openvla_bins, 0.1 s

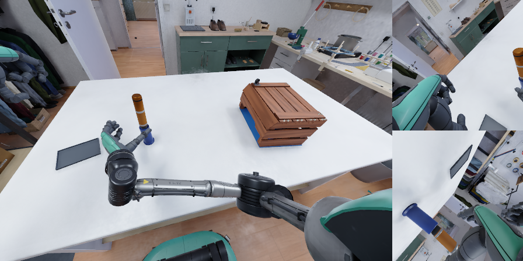R -219 -1 449, 18 -63 76, -98 -6 19, 96, tips 15 -12 123, 21 102 125, 4 107 125, -12 107 122, -28 102 103. L -417 -106 343, -4 54 84, -4 84 -54, 32, tips 15 -14 108, 16 -79 109, 7 -43 74, -10 -40 66, -21 -39 59. Base. Head -14 37. Camera 1245, 4 -68 -74

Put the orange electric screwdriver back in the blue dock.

done
